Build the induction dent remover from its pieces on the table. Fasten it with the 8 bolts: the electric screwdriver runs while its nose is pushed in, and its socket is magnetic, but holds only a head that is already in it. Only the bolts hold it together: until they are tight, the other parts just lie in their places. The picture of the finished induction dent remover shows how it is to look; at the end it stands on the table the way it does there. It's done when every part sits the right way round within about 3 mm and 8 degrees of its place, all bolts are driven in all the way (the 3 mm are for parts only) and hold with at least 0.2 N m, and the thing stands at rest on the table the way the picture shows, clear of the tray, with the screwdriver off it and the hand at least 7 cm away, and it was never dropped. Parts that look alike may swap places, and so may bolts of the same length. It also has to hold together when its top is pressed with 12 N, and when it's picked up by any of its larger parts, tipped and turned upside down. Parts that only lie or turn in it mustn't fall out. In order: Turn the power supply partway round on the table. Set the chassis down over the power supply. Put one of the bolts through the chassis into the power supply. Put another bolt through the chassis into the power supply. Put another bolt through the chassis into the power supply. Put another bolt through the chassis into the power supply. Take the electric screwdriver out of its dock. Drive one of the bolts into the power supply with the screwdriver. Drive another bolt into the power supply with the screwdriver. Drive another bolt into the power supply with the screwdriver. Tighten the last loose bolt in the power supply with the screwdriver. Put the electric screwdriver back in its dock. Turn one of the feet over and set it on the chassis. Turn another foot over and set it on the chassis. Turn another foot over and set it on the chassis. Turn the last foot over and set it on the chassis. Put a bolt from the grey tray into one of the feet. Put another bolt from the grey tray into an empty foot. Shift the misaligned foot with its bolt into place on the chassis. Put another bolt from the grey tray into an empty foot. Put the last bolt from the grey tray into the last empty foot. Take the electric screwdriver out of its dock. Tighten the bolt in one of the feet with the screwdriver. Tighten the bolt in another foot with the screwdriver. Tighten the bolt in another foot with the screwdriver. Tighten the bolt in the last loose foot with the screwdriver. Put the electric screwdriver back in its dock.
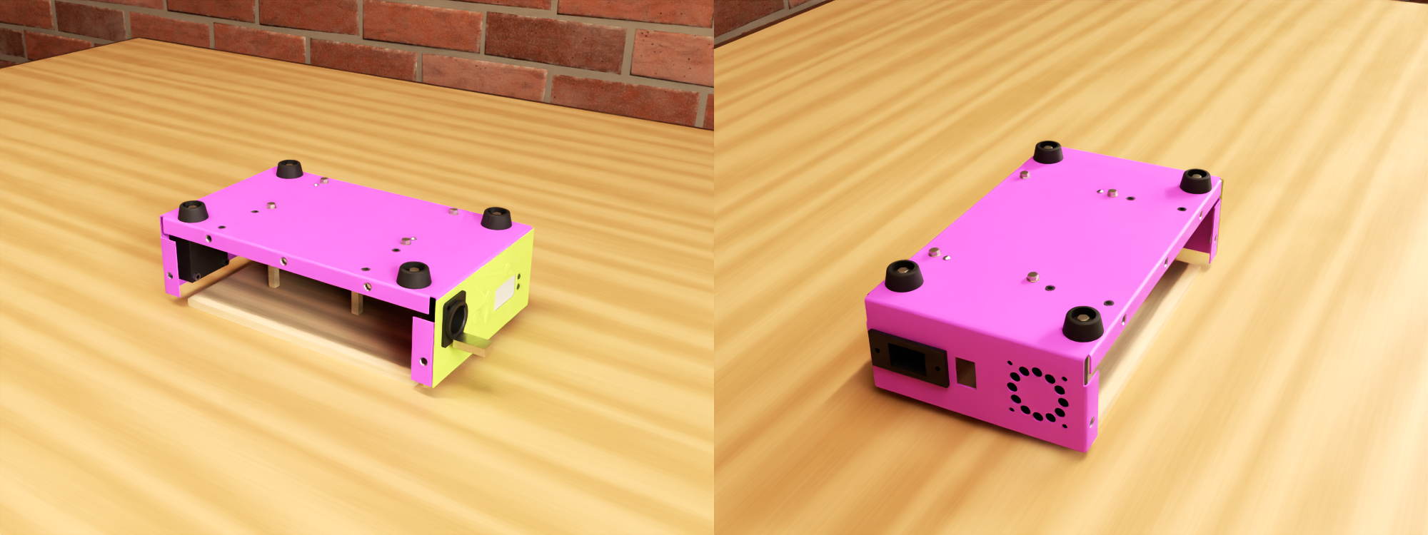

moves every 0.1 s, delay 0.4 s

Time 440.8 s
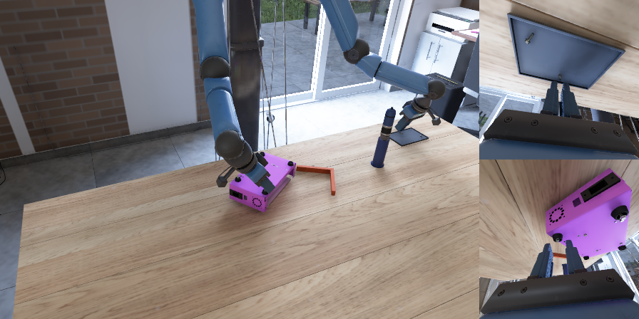C534 R527671469548582530446500584028e486604528 L674688589480591537413501450010e617610602

R486496497487494520500
R481496500486494523504
R477497509487496519500
R474499517491497512500
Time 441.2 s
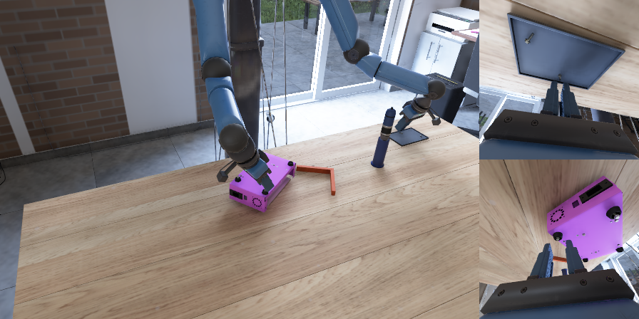C534 R525669468539588526444500583028e487605530 L674688589480591537413501450010e617610602

R472502525498498502500
R474505528503500495500
R481506526506501491500
R489506520506501491500
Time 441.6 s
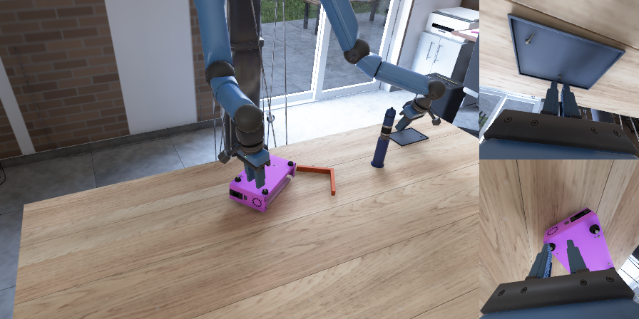C534 R515668471509599507438500578032e488613543 L674688589480591537413501450010e617610602

R494505512504501495500
R498504507502501498500
hold
hold
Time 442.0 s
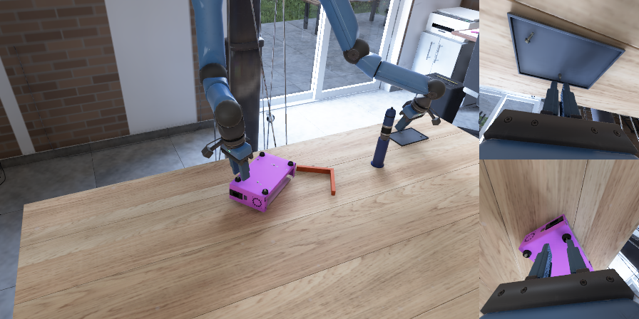C534 R506670481518598513438501578032e482617551 L673688590480591537413501450010e617610602

hold
hold
hold
hold
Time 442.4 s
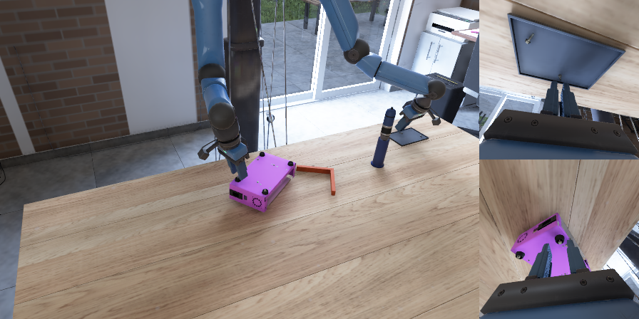C534 R506671484521597515439501579032e481618554 L674688590480591537413501450010e617610602

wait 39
R500501500
R500504501
R500507502
R499508503
R499507502
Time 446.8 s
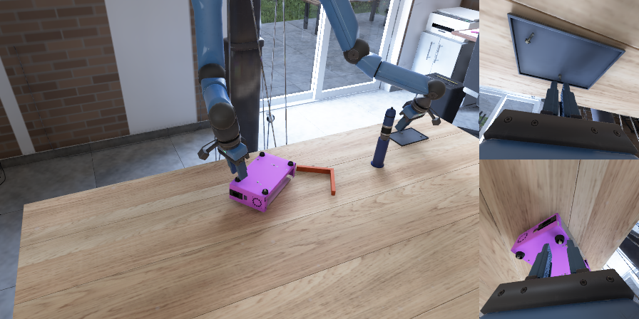C534 R505671484521597515439501579032e481618554 L674688589480591537413501450010e617610602

R499506501
R500504500
hold
R500500500
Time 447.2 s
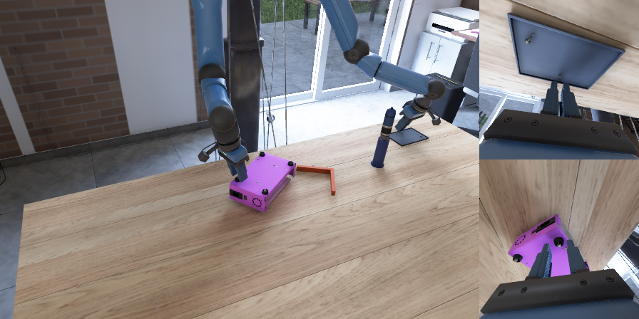C534 R505674485521597515439501579032e481618555 L674688589480591537413501450010e617610602

R500500500500500500468
hold
hold
hold
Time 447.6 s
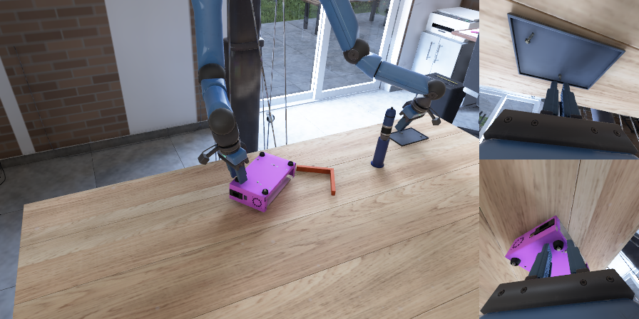C534 R505676485521597515439501579032e481618554 L674688589480591537413501450010e617610602

hold
hold
hold
hold
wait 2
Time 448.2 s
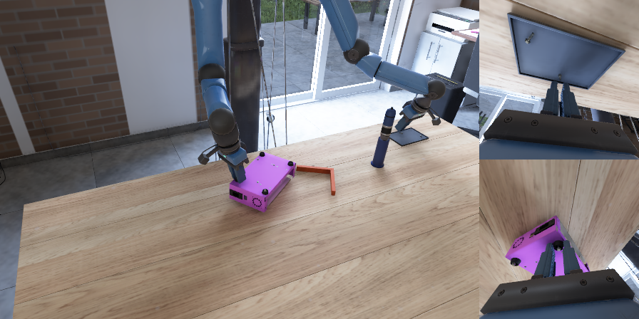C534 R505676485521597515439501579019e481618554 L674688590480591537413501450010e617610602

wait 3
R499499500
R497499499
R496499498
R496499498
R497500498
R498500498
hold
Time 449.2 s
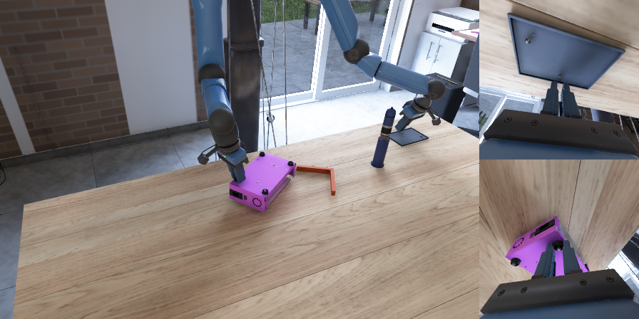C534 R505676484521597515439501579019e481618554 L674688590480591537413501450010e617610602

R502499501
R502499502
R499499503
R498500501
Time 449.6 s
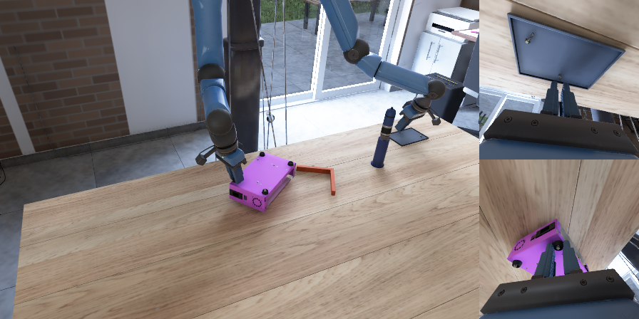C534 R503676484521597515439501579019e480618553 L674688589480591537413501450010e617610602

R499500499
hold
R501499501
hold
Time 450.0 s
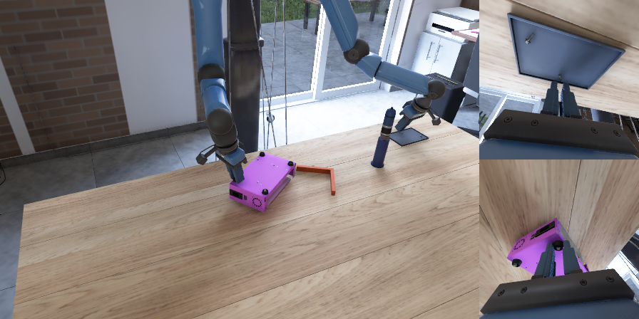C534 R504675484521597515439501579019e480618554 L674688589480591537413501450010e617610602

R499499500
R499499498
R500500499
hold
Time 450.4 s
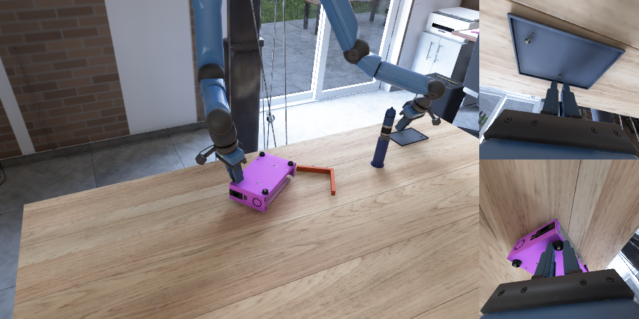C534 R504675484521597515439501579019e480618554 L674688589480591537413501450010e617610602

hold
R500499500500500500514
R500499500500500500511
hold
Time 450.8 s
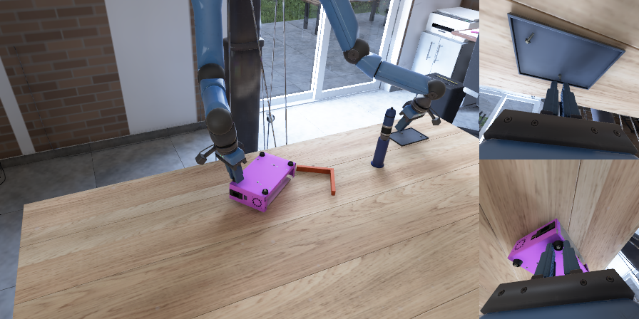C534 R504675484521597515439501579019e480618554 L674688589480591537413501450010e617610602

hold
hold
hold
R499498500
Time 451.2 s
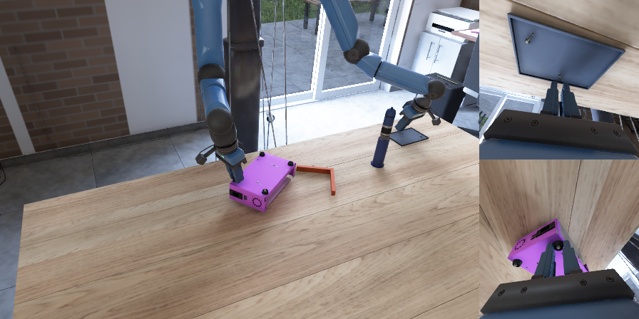C534 R504675484521597515439501579019e480618554 L674688590480591537413501450010e617610602

R500493500
R500493500
R500497500
R500499500
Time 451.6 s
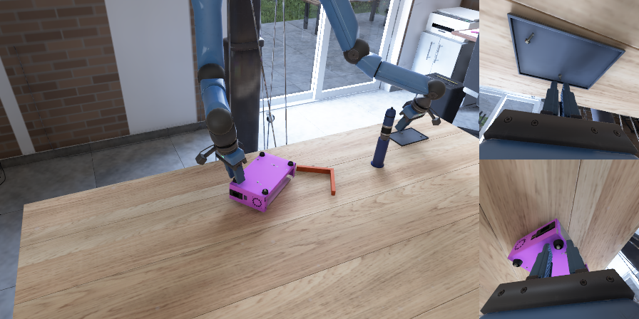C534 R504675484521597515439501579030e480618554 L674688589480591537413501450010e617610602

hold
hold
hold
hold
